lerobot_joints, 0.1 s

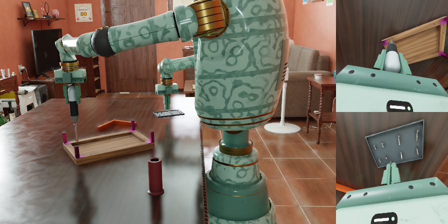R joints 33 54 -47 95 85 -95 -70, 427 -363 50, 2 0 -100, -78 -63 -2, 2. L joints 83 17 -81 52 110 -104 -6, 609 165 192, 1 -1 -100, -95 -30 0, 32. Torso joints 368. Base. Camera -226 1250 483, 36 -90 -26, -93 -37 -3
{"right_j1.pos": 33.4, "right_j2.pos": 54.0, "right_j3.pos": -47.1, "right_j4.pos": 94.9, "right_j5.pos": 84.6, "right_j6.pos": -95.3, "right_j7.pos": -69.8, "right_grip.pos": 2, "left_j1.pos": 82.6, "left_j2.pos": 17.1, "left_j3.pos": -80.8, "left_j4.pos": 51.9, "left_j5.pos": 109.6, "left_j6.pos": -103.6, "left_j7.pos": -5.8, "left_grip.pos": 29, "t1.pos": 368.0, "forward.pos": 0.0, "left.pos": 0.0, "turn_left.pos": 0.0}

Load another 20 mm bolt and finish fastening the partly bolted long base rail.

{"right_j1.pos": 35.4, "right_j2.pos": 53.9, "right_j3.pos": -48.5, "right_j4.pos": 103.9, "right_j5.pos": 83.1, "right_j6.pos": -99.1, "right_j7.pos": -65.9, "right_grip.pos": 0, "left_j1.pos": 82.0, "left_j2.pos": 17.1, "left_j3.pos": -80.7, "left_j4.pos": 51.6, "left_j5.pos": 109.0, "left_j6.pos": -102.6, "left_j7.pos": -6.6, "left_grip.pos": 20, "t1.pos": 367.7, "forward.pos": 0.0, "left.pos": -0.1, "turn_left.pos": 0.0}
